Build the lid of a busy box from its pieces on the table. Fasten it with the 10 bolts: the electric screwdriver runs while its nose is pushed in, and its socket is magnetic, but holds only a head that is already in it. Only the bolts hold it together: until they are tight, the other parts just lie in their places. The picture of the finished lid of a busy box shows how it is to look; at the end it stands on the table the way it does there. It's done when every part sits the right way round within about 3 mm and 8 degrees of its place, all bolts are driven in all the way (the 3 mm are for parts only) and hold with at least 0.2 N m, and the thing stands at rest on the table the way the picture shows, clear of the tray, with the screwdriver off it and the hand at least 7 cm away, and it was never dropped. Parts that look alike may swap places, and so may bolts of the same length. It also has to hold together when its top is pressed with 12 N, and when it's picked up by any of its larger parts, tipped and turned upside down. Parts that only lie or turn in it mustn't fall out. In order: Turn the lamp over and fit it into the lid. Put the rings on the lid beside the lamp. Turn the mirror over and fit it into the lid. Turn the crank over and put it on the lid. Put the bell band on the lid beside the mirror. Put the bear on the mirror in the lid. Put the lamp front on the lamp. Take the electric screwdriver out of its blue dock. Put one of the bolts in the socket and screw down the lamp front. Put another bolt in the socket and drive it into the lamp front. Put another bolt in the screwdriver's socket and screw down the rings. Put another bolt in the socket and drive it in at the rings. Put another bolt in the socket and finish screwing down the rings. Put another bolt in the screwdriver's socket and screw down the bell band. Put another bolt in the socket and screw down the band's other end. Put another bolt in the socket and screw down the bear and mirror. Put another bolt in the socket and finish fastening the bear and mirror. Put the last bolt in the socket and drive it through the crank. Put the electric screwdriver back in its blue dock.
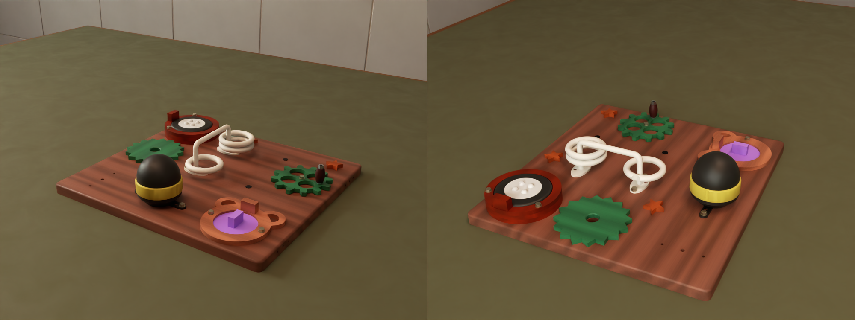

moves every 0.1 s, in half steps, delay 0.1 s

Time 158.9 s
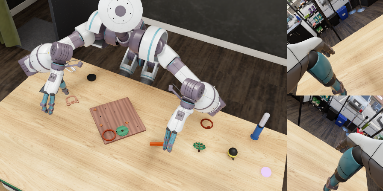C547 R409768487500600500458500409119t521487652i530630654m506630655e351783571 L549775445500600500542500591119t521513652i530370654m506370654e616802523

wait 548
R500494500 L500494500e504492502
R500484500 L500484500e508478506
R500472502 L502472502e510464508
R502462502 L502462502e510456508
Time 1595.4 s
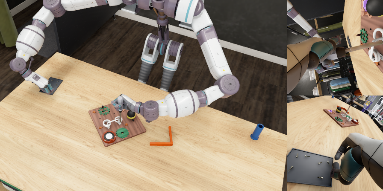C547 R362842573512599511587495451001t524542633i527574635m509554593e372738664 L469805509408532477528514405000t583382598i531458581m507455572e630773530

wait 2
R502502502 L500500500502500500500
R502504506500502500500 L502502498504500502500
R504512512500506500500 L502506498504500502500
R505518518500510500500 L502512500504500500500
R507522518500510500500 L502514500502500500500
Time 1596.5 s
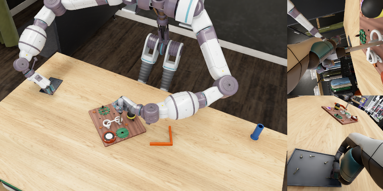C547 R363848577513599510583495445001t524542633i527574635m509554593e373739668 L469808508407530478528517405000t583382598i531458581m507455572e629776532

R500508500
Rt500500501
L502500500
hold
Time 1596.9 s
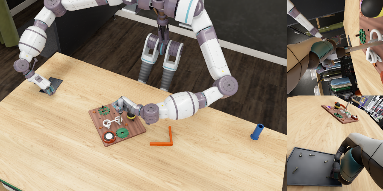C547 R363849577513599510583495444001t524543632i527574635m509554593e373740667 L469808508407530478528517405000t583382598i531458581m507455572e629776532

L500500500
L498500502
hold
Rt500500502 L500500500
hold
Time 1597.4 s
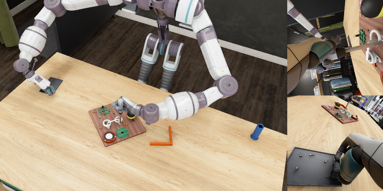C547 R363849577513599510583495444000t524543633i527574635m509554593e373740667 L469809509407530478528517405000t583382598i531458581m507455572e629776532

Rt500499502
L500500500
hold
L500502500
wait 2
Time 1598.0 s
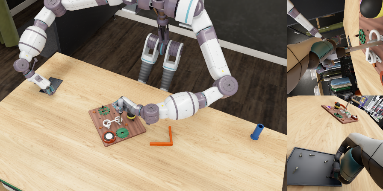C547 R363849577513599510583495444000t524543633i527574635m509554593e373740667 L469809508407530478528517405000t583382598i531458581m507455572e629777532

Rt500498501
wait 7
Rt500498501
hold
hold
hold
Rt500503500i500497500 L500500500
Rt500504500i500495500 L498502498
Rt500504500 L498506498502500498500
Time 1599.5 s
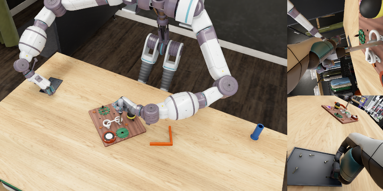C547 R363849577513599510583495444000t524545633i527571635m509554593e373740667 L469809508407530478528517405000t583382598i531458581m507455572e629777532

Rt500503500i501495500 L500506500
Rt500503500i501495500 L500506500
L500506500
Rt500503501 L500506500
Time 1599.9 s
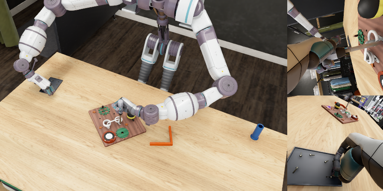C547 R363849577513599510583495444000t524548633i528566636m509554593e373740667 L469810508407531478528517406000t583382598i531458581m507455572e628777532

Rt500503501i500499500
R500504500t500499500i500498499m500500499 L500506500
Rt500501499i500497498m500500497
Rm500499496
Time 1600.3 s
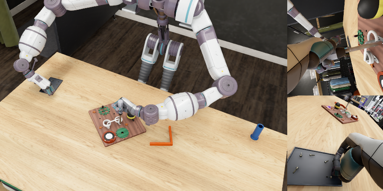C547 R363849577513599510583495445000t524549633i528565635m509554592e373740667 L469811508408531478528517406000t583382598i531458581m507455572e628777532

Rm500500496
R500502500m500500496
R500500500m500500497
R500492500m500500497 L500506500
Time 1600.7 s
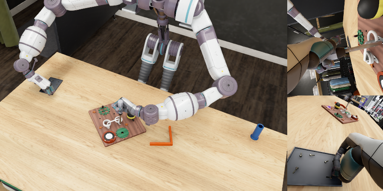C547 R363849577513599510583495445000t524549633i528565635m509554587e373740667 L469811508408532478528517406000t583382598i531458581m507455572e628777532

R502484500m500501497
R506466498506502496500
R512448496514506490500
R516432493523510485500
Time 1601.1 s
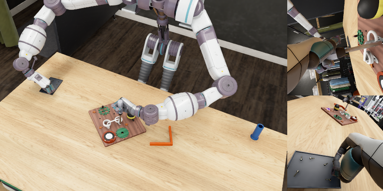C547 R365842577516598514582495443000t524549633i528565635m509555584e372737668 L469811508408532478528517406000t583382598i531458581m507455572e628777532

R522426493529512481500 L500506500
R526426491531514479500 L500508500
R534430491531514477500e497480478
R540440491531514477500
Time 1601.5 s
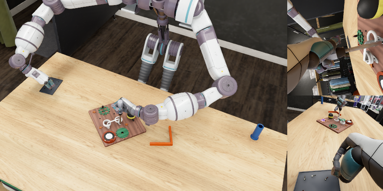C547 R371827576531590531575497434000t524549633i528565635m509555584e371734665 L469811508408532478528517406000t583382598i531458581m507455572e628777532

R544450492531514477500 L502506502
R550464494529512475500
R558476494527512473500i500498499 L502508500
R568488494525512471500
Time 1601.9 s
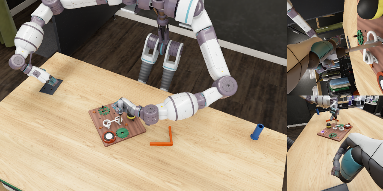C547 R382818575548575544569498427000t524549633i528565635m509555584e371733661 L469811508408532478528517406000t583382598i531458581m507455572e628777532

R574496495525514471500
R580502495525514471500
R584506493525514471500
R584510493523514471500
